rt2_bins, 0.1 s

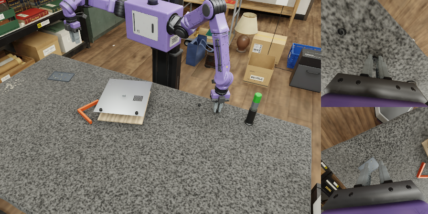R 410 -331 231, 1 0 -100, 0 100 0, 26. L 223 587 19, 0 0 -100, -64 77 0, 15. Base. Camera 1252 941 919, -62 -45 -65, -60 80 1

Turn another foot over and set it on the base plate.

0 128 132 127 135 133 125 194 128 128 135 128 128 128 229 128 128 128
